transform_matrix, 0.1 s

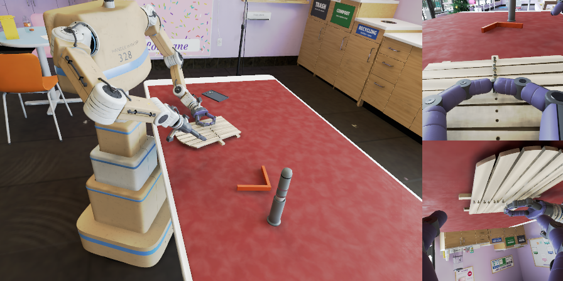R 392 -58 107, 24 72 -65, -87 45 18, 110, tips 0 -64 146, 0 63 147. L 425 124 39, 72 -67 -15, -68 -73 0, 1, tips 0 10 130, 0 -8 131. Base. Camera 693 -1058 758, -18 81 -56, 97 25 6
right matrix: -0.427 -0.872 0.239 0.392 -0.520 0.453 0.724 -0.058 -0.740 0.185 -0.647 0.107; gripper: 0.110; thumb: 0.000 -0.064 0.146; index: 0.000 0.063 0.147
left matrix: 0.112 -0.680 0.724 0.425 -0.106 -0.733 -0.672 0.124 0.988 -0.001 -0.154 0.039; gripper: 0.001; thumb: 0.000 0.010 0.130; index: 0.000 -0.008 0.131
base: 0.000 0.000 0.000

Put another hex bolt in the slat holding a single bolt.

right matrix: -0.427 -0.872 0.239 0.392 -0.521 0.453 0.724 -0.058 -0.739 0.185 -0.648 0.107
left matrix: 0.113 -0.680 0.724 0.424 -0.108 -0.733 -0.671 0.125 0.988 -0.002 -0.157 0.035; gripper: 0.000; thumb: 0.000 0.005 0.127; index: 0.000 -0.002 0.128
